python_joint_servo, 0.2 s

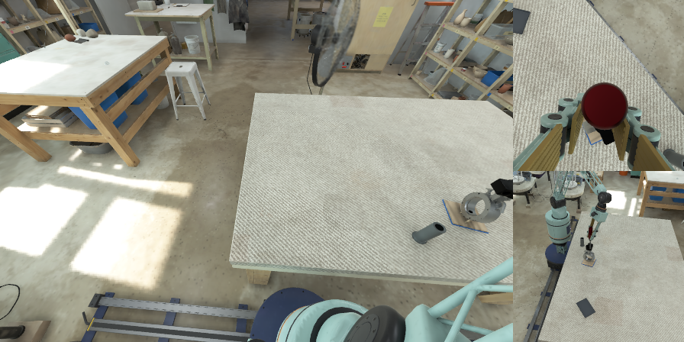R joints 36 28 91 -25 64 103, 578 -562 345, -23 -31 -92, -80 60 0, 34. Torso joints 21. Base. Head 12 50. Camera 55 226 686, 63 13 -77, 21 -98 0
arm.servo_j([0.631, 0.484, 1.587, -0.441, 1.120, 1.792])
arm.gripper.move(0.034)
torso.move(0.021)
base.move(0.000, 0.000, 0.000)
head.move(0.210, 0.874)

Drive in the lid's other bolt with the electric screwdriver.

arm.servo_j([0.632, 0.485, 1.586, -0.440, 1.120, 1.790])
arm.gripper.move(0.020)
